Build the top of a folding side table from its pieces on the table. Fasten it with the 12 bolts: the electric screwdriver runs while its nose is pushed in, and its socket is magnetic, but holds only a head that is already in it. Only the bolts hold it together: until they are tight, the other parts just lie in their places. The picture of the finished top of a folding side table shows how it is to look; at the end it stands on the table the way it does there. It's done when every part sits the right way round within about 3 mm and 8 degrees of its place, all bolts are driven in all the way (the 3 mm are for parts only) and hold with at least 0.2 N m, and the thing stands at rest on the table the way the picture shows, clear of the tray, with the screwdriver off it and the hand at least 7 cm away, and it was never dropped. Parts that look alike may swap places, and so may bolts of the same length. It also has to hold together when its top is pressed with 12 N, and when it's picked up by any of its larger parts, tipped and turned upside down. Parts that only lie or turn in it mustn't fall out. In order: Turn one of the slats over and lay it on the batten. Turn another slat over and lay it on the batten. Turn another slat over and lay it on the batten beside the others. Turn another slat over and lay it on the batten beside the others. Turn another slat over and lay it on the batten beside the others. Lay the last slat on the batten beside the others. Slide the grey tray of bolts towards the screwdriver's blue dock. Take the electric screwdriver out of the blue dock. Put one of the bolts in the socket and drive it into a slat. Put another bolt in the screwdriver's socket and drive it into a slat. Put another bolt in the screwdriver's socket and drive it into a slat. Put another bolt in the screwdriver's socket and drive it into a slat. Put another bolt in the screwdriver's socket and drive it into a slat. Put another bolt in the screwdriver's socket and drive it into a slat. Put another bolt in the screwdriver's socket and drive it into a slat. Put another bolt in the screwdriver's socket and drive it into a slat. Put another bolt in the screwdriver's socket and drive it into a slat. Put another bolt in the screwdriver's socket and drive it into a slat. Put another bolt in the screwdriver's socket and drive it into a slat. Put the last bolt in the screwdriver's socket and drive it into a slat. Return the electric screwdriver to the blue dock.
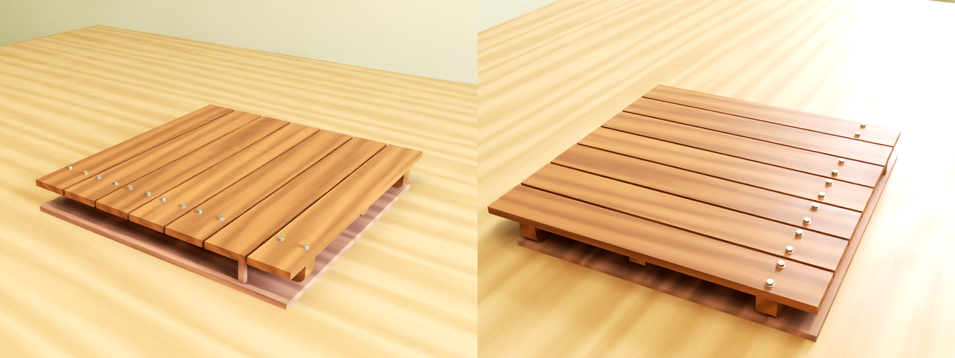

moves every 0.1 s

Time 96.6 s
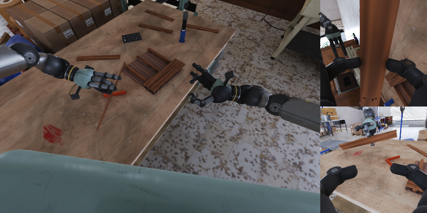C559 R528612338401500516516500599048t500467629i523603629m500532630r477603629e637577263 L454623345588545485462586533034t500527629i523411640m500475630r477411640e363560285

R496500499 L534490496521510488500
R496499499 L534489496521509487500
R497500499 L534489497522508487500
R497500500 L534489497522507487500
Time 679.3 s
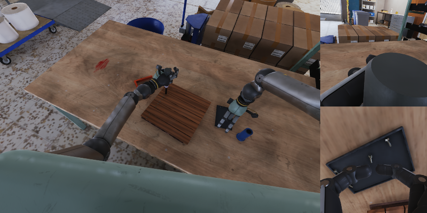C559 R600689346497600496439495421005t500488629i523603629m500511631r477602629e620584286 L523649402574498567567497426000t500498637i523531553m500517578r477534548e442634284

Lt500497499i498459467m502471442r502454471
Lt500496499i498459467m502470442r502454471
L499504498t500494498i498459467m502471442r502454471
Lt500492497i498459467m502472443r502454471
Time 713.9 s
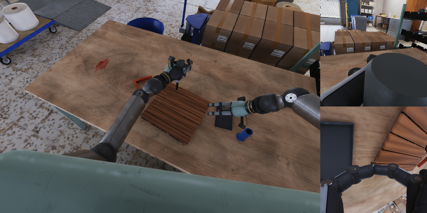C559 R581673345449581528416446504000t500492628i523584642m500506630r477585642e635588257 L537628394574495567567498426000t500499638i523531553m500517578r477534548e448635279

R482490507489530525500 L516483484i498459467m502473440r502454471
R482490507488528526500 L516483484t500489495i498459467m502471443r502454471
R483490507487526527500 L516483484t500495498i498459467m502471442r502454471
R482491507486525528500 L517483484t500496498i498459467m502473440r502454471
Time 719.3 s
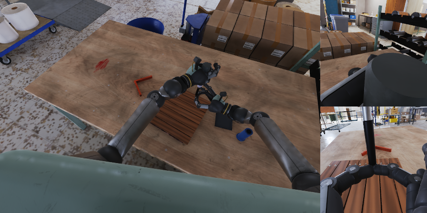C559 R547658362415503553553499585000t500492629i523580644m500506631r477580644e609622252 L562616373585495553553498415000t500500638i523531553m500517577r477534548e454635277

Ri500497501 L499501500t500486494i498459468m502470442r502454471
Lt500485493i498459468m502470443r502454471
Lt500485493i498459468m502471442r502454471
Lt500484492i498459468m502473440r502454471
Lt500484492i498459468m502473440r502454471
Lt500493497i498459468m502471443r502454471
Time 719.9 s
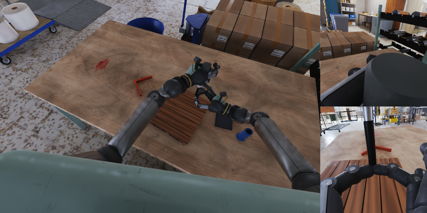C559 R547658362415503553553499585000t500492629i523578645m500506631r477578645e609622252 L562616374585496553553498415000t500498637i523531553m500517578r477534548e454635277

Lt500496499i498459468m502471442r502454471
Lt500497499i498459468m502473440r502454471
Li498459468m502471443r502454471
Rm500496498 Li498459468m502471443r502454471
Ri500502499r500501499 Lt500492497i498459468m502472443r502454471
Rt500503497i500504498m500497498r500503498 Lt500491496i498459468m502472440r502454471
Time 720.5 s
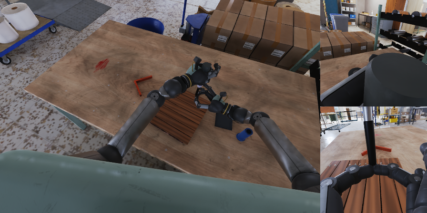C559 R547658362415503553553499585000t500492629i523578645m500506631r477578645e609622252 L562616374585496553553498415000t500502639i523531553m500517577r477534548e454635277

Ri500505497m500497499r500505497 Lt500490496i498459468m502472440r502454471
Rt500503498i500506497m500498499r500506497 Lt500489496i498459468m502473441r502454471
Ri500506497r500506497 Lt500488495i498459468m502474441r502454471
Ri500505498r500505497 L499499499t500487495i498459468m502471442r502454471
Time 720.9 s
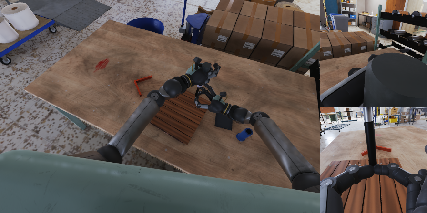C559 R547658362415503553553499585000t500492628i523583642m500506632r477583642e609622252 L562616374585496553553498415000t500501638i523531553m500517578r477534548e454635277

Ri500504498r500504498 Lt500487494i498459468m502471442r502454471
Rt500502499i500503498r500504498 L498498499t500486494i498459468m502472443r502454471
L497495498i498459468m502474441r502454471
Ri500502499 L497492498t500485493i498459468m502471442r502454471
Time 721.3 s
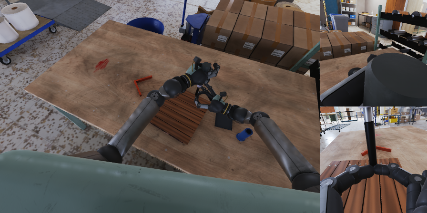C559 R547657362415503553553499585000t500492628i523588639m500506632r477589639e609622252 L562616374585496553553498415000t500499638i523531553m500517578r477534548e454635277

Ri500502499r500501499 L498489498t500485493i498459468m502473440r502454471
L499486498t500484492i498459468m502471442r502454471
L499485499t500484492i498459468m502473440r502454471
Rm500496497 L499488499t500485493i498459468m502471442r502454471
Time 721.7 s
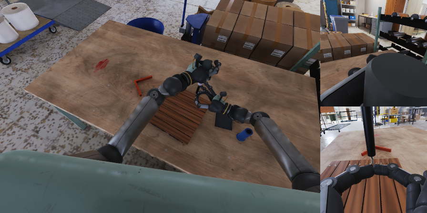C559 R547657362416503553553499585000t500493628i523590639m500505631r477590638e609622252 L562611373585495553553498415000t500498637i523531553m500517577r477534548e454635278

Rt500501500m500497498 L498492499t500494498i498459468m502473440r502454471
Lt500497499i498459468m502471442r502454471
Lt500497499i498459468m502473440r502454471
L499499499i498459468m502471442r502454471
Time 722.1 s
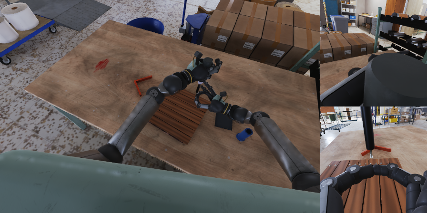C559 R547658362415503553553499585000t500493628i523590639m500505630r477590638e609622252 L561610373585495553553498415000t500502639i523531553m500517577r477534548e454635278

Rr500501500 Lt500493497i498459468m502471442r502454471
Lt500492497i498459468m502471443r502454471
Lt500491496i498459468m502472443r502454471
Lt500490496i498459468m502472440r502454471
Lt500489495i498459468m502472440r502454471
Lt500488495i498459468m502473441r502454471
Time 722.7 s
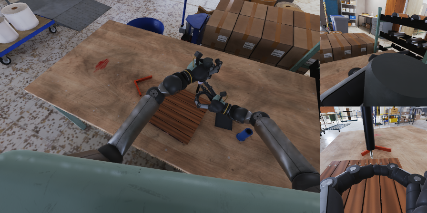C559 R547658362415503553553499585000t500493628i523590639m500505630r477591638e609622252 L561610374585495553553498415000t500502638i523531553m500517577r477534548e454635278

Lt500487495i498459468m502474441r502454471
Lt500487495i498459468m502471442r502454471
Lt500486494i498459468m502471442r502454471
Li498459468m502472443r502454471
Lt500485494i498459468m502474441r502454471
Lt500485493i498459468m502472443r502454471
Lt500484493i498459468m502473443r502454471
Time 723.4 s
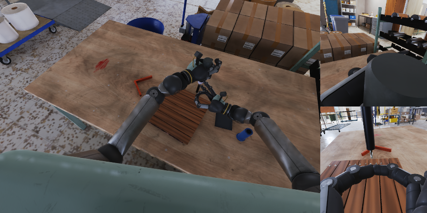C559 R547658362415503553553499585000t500493628i523590639m500505630r477591638e609622252 L561610374585495553553498415000t500499638i523531553m500517577r477534548e454635278

Lt500483492i498459468m502474441r502454471
Lt500493497i498459468m502472443r502454471
Lt500496498i498459468m502473443r502454471
Lt500497498i498459468m502473443r502454471
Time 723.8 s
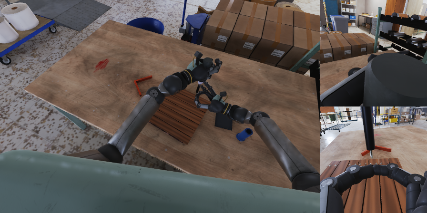C559 R547658362415503553553499585000t500493628i523590639m500505630r477591638e609622252 L561610374585495553553498415000t500501638i523531553m500517577r477534548e454635278

Lt500496498i498459468m502474441r502454471
Lt500494498i498459468m502471442r502454471
Lt500492497i498459468m502471442r502454471
Lt500491497i498459468m502472443r502454471
Lt500490496i498459468m502470442r502454471
R502499497 L498496500t500489496i498459468m502471442r502454471
R507499494 L496495502t500488495i498459468m502471443r502454471
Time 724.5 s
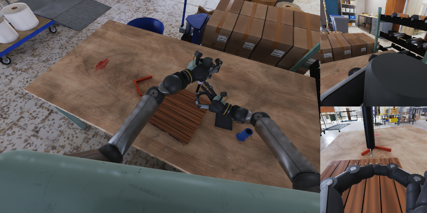C559 R548658362415503553553499585000t500493628i523590639m500505630r477591638e609622251 L561609374585495553553498415000t500501639i523531553m500517577r477534548e454635278

R516499489501500497500t500500499i500503498m500499499r500502498 L490500508500499501500t500487495i498459468m502472443r502454471e494498507
R524499486504499493500t500499500i500508494m500500499r500507495 L484510515500498501500t500487494i498459468m502472440r502454471
R526501490510498484500t500495501i500511491m500505500r500511492 L477517522499497500500t500486494i498459468m502472440r502454471
R524504496516496473500i500510492m500505500r500509492 L472520528499496500500t500485494i498459468m502473441r502454471
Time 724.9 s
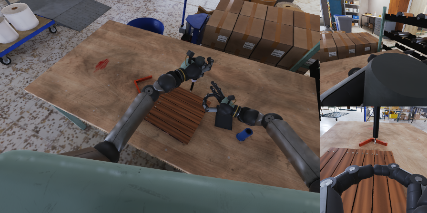C559 R557658358416510553551486585000t500492628i523596634m500506630r477598633e616617248 L555614380583495555555498417000t500500638i523531553m500517577r477534548e451634280

R522505501519492467500 L469522531500495500500t500485493i498459468m502472443r502454471
R521506503520490466500r500503497 L468523531500495501500t500484493i498459468m502472440r502454471
R520506503519487466500 L469524531499496501500t500484492i498459468m502471443r502454471
R519505502518485467500 L470522530499496500500t500483492i498459468m502471443r502454471
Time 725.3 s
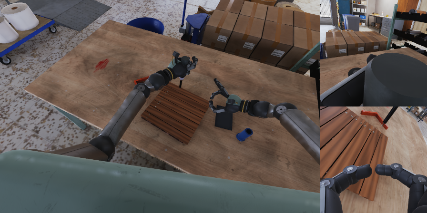C559 R568662359421540547516439578004t500488629i523602629m500510630r477599632e625606252 L541625396579495561561498421000t500499638i523531553m500517577r477534548e447633284

R520505503518483467500 L470522530500495500500t500493497i498459468m502471442r502454471
R520506503517481468500 L471522528500495501500t500496498i498459468m502471442r502454471
R519505503515479469500r500504496 L476519523499497501500t500497499i498459468m502471442r502454471
R519505503514476470500 L481519519499497501500t500493497i498459468m502471442r502454471
